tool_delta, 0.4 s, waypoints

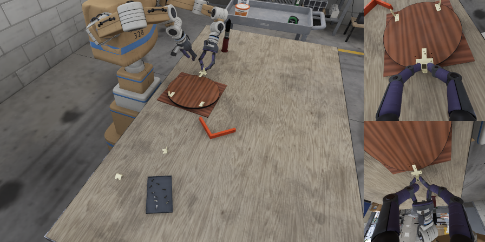R 53 655 1125, 36 87 35, -69 0 72, 22, tips 0 -19 146, 0 19 147. L 139 750 1172, -29 76 -58, -83 10 55, 7, tips 0 12 146, 0 -11 146. Base. Camera 824, 1 71 70, 100 -1 0

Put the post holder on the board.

R500500500500500500499i500500499 L490500511502500484493t500490496i500515493 B500500500
